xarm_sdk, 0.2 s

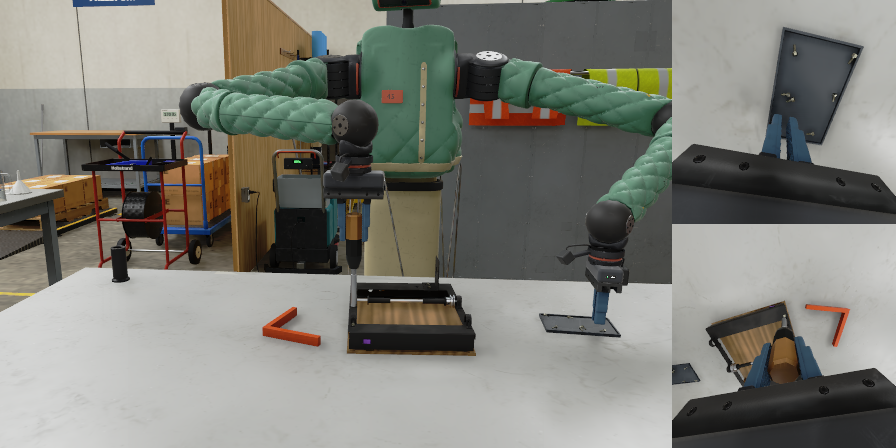R 857 -108 235, -3 0 -100, 0 -100 0, 31. L 727 407 35, 0 0 -100, -99 12 0, 9. Camera 1870 -38 475, -97 -10 -21, -10 99 0
right.set_servo_cartesian([857.0, -108.5, 235.2, 179.9, 1.5, -0.1])
right.set_gripper_position(239)
left.set_servo_cartesian([726.7, 406.7, 34.5, -179.9, -0.1, -96.9])
left.set_gripper_position(69)

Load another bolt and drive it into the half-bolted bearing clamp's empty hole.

right.set_servo_cartesian([856.9, -108.4, 236.3, 179.9, 1.5, -0.1])
right.set_gripper_position(160)
left.set_servo_cartesian([727.1, 407.4, 28.7, -179.7, 0.4, -102.0])
left.set_gripper_position(73)
